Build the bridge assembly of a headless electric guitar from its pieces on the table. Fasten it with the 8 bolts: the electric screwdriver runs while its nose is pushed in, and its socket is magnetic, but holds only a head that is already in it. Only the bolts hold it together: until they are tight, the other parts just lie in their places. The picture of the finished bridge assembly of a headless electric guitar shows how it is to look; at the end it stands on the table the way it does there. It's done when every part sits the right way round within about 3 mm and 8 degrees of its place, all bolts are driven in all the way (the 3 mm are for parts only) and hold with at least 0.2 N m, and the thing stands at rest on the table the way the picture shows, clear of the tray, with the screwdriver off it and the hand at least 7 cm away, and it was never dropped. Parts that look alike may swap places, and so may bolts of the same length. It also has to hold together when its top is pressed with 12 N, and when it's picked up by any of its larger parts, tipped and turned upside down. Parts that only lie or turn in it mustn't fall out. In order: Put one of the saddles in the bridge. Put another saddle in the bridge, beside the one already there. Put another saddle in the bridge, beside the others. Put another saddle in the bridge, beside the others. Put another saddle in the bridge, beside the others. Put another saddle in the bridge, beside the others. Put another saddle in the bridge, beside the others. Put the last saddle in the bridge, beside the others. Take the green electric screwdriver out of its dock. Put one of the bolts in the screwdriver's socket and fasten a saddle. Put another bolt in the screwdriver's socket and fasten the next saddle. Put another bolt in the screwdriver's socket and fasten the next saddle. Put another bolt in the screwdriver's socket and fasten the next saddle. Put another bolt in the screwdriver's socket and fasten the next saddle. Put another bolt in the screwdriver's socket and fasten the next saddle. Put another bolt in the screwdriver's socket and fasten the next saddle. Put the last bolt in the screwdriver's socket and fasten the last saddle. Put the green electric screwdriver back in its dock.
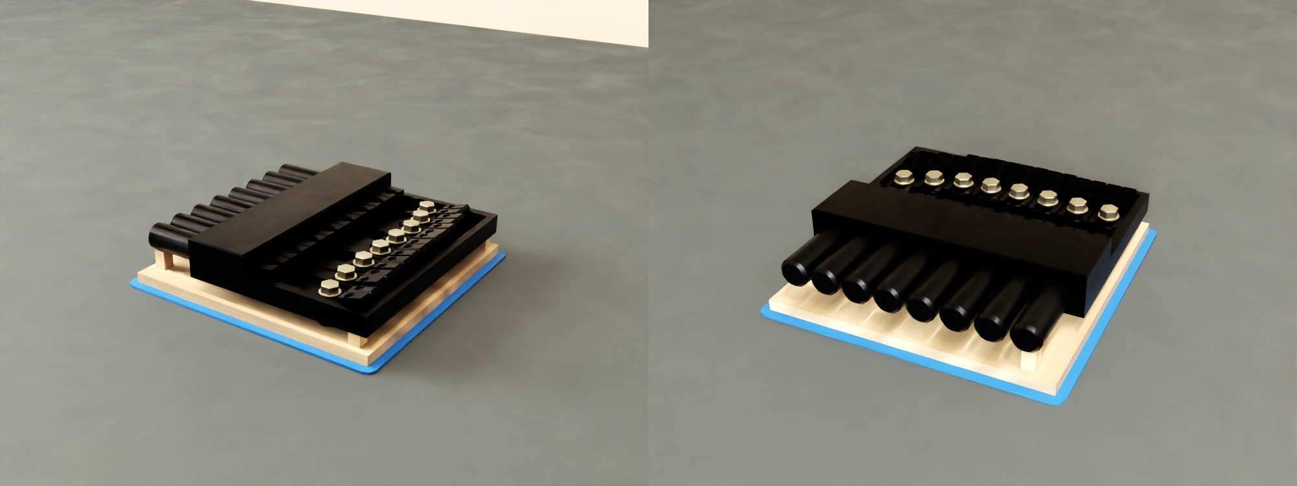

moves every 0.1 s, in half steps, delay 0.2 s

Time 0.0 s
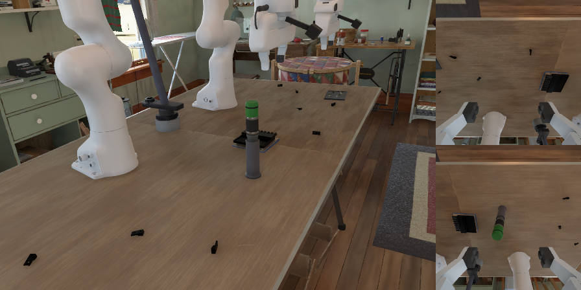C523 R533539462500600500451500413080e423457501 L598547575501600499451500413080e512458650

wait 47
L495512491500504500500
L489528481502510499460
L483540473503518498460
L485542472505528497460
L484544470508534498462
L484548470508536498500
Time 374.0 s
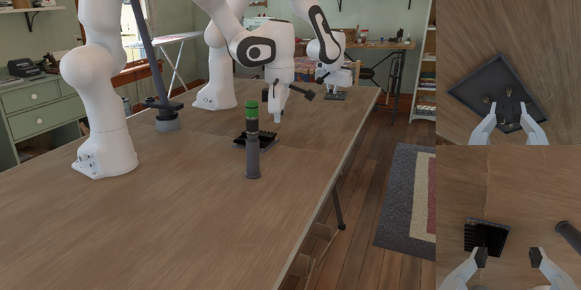C523 R548586512501600501477501403055e452467501 L636617673500600501445500584011e559481656

R528422446498464501500
R520420444498462501500
R510418443500462500500
R496420439500464500500
R478422443500464500500
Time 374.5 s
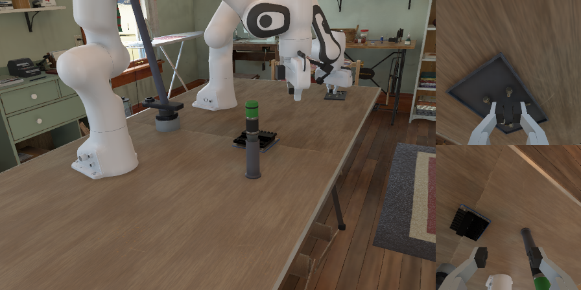C523 R554563495501600501516501401055e445463499 L636617673500600501445500584011e559481656

R461426447498462501500
R444438454498462501500
R431454460499464503500
R419470470501464502500
R409486478500466500500
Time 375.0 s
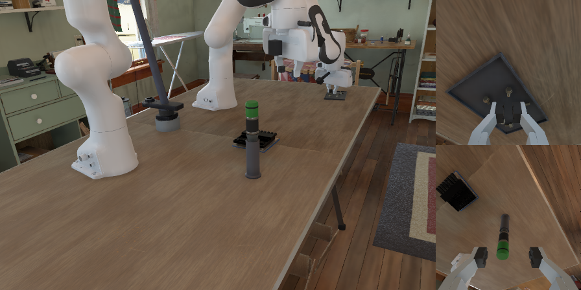C523 R542547483501600501547500412055e430458502 L636617673500600501445500584011e559481656

R406512484498472501500
R416536488498482501500
R446560493501492502500
R480572498
R497570499
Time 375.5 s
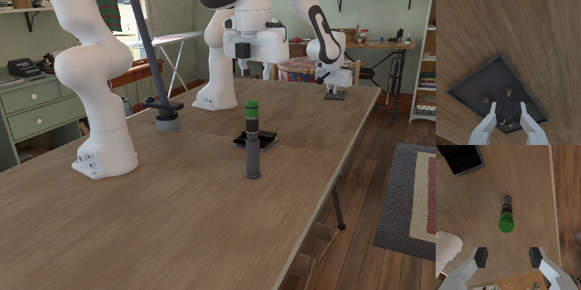C523 R521552479501600501565500424055e414456508 L636617673500600501445500584011e559481656

R502552499498500501500 L500500500
R502526499
R502508499
L500500500
hold
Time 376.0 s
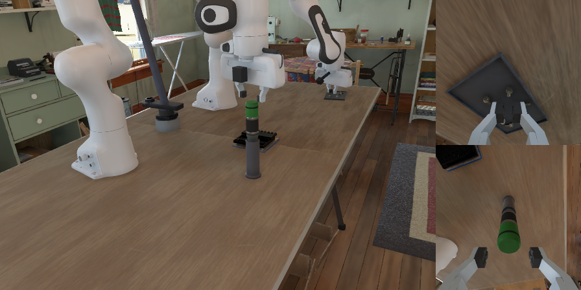C523 R521564478500600500565500424055e419456505 L636617673500600501445499584011e559481656

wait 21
R500508500
R498524501
R498538501
R500538500
R500534500
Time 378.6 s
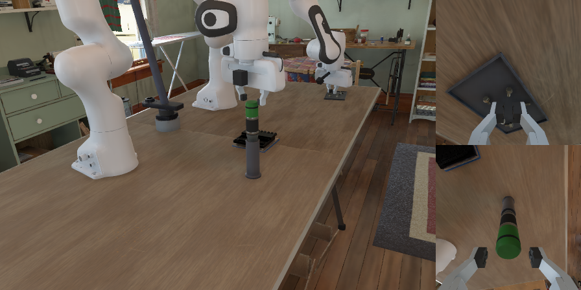C523 R521568479500600500565500424055e422457504 L636617673500600501445500584011e559481656

R500530500
R500524500
hold
hold
R500500500500500500460
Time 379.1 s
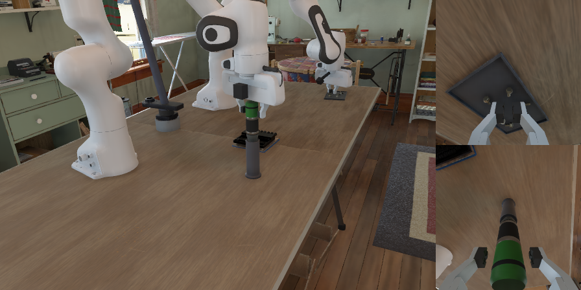C523 R521575478500600500565500424055e426457502 L636617673500600501445499584011e559481656

R500500500500500500460
R500500500500500500460
hold
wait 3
R500500500500500500460
R500500500500500500490
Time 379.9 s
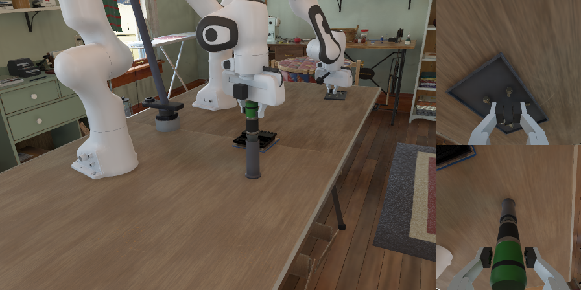C523 R521575478500600500565500424035e426457502 L636617673500600501445500584011e559481656

R500500500500500500490
R500500500500500500490
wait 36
L497506499500504500500
L497510499500508500500
L497512499
L500508500
L500506500
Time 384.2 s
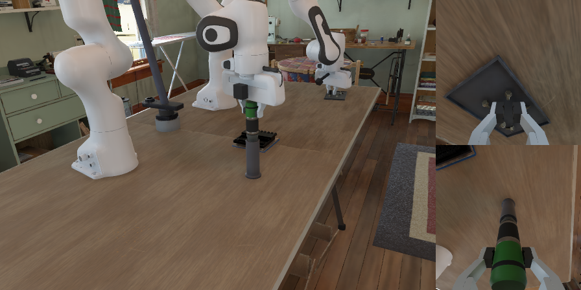C523 R521575478500600500565500424035e426457502 L636618673500600501448499586011e560482657

L501504502
L501504502500502500500
L498504501
hold
L500502500
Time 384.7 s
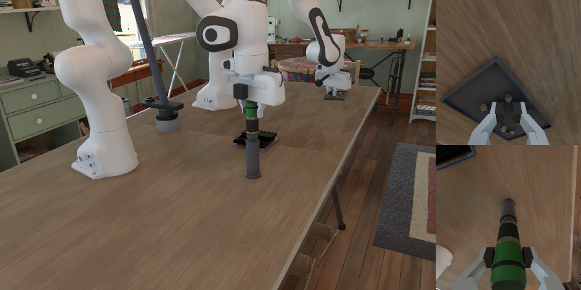C523 R521575478500600500565500424035e426457502 L635620673500600501449499586011e561483657

L500502500
hold
L498502501
L500502500500500500489
hold
hold
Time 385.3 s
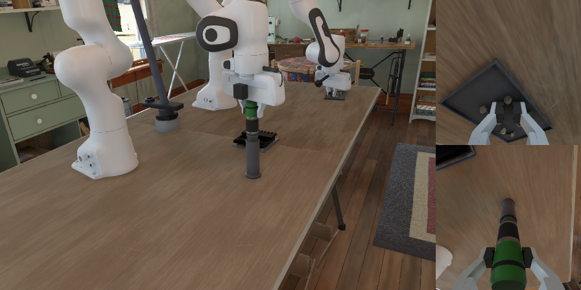C523 R521575478500600500565500424035e426457502 L635620673500600501449499586008e561483657

hold
hold
hold
hold
hold
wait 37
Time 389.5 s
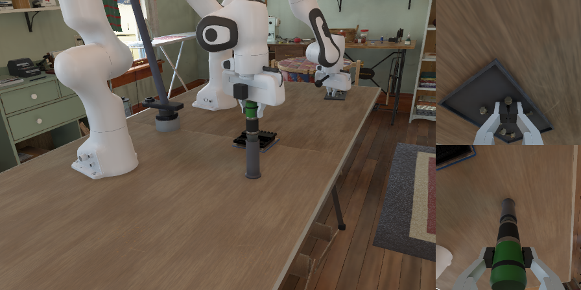C523 R521575478500600500565500424035e426457502 L635620673500600501449499586003e561483657

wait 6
R500498500 L498492501
R500494500 L497472499498498501500
R500488500 L491450489
R500480500 L479434469494496501500
R501466502 L465432446489494504500
R500448500 L459438432484492508500
R499428498 L452452421478490511500
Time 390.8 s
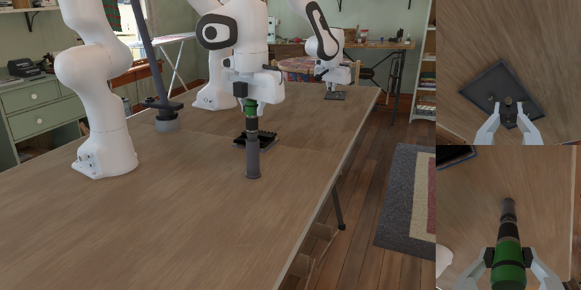C523 R521572479500600501565501424035e424457503 L632609669500600497447502585003e551474657

R498412497 L446464414473488514500
R499398498 L441474410470486516500
R499392498 L441480407469484519500
R504392507 L444482408469484519500
R519400524 L443482410469484519500
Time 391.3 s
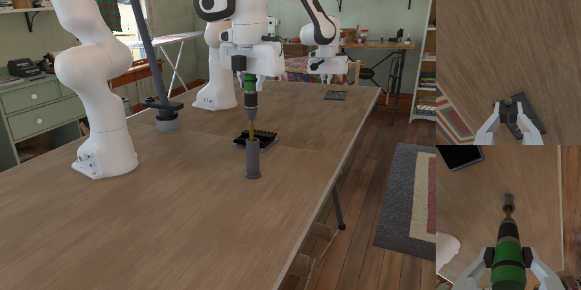C523 R520551478500600500565500424035e412456509 L618599647491597475437514576003e539466657

R533412543 L442484411469484521500
R548432560 L440488412469486521500
R558450573 L439490411470486523500
R560464580 L441490407470486523500
R560468583 L441490402469488526500
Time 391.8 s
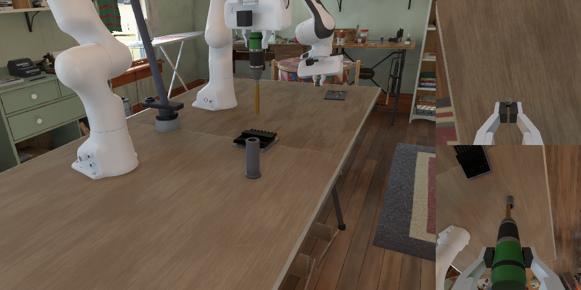C523 R528528488500600500565500424035e413456509 L603595624481584449423520561003e534463656

R557470587 L441494402469488526500
R557474590 L441496402471488525500
R557480590 L442494404471490525500
R557488590 L445492405469490526500
R554494593 L445492405470492528500
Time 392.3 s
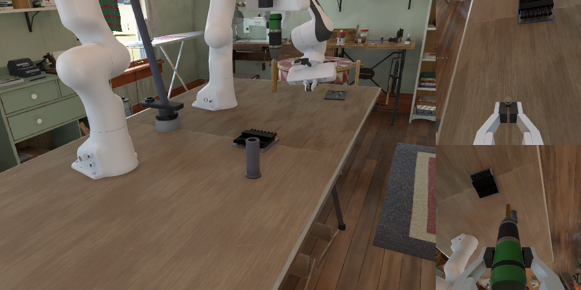C523 R544520511500600500565500424035e426457508 L587593598472562426413516546003e535464652

R552498597 L448492406472492527500
R549502597 L453494411475494524500
R547508593 L459496420478494522500e525520471
R542516593 L463496431481496519500
R536524595 L469498441485498514500
